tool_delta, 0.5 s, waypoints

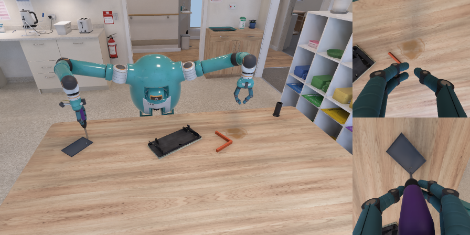R -523 656 965, 2 100 4, -27 -3 96, 25, tips 0 -20 143, 12 21 146, -12 22 146. L 383 585 1065, 1 100 0, 99 -1 -13, 10, tips 0 14 146, 12 -12 146, -12 -13 147. Base. Camera 1586, 0 55 84, 100 0 0

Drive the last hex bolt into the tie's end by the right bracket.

R508502514500501500486t500526489i500476490m500476490 L500501501500500500499t500499499i500500500m500501500 B500501500
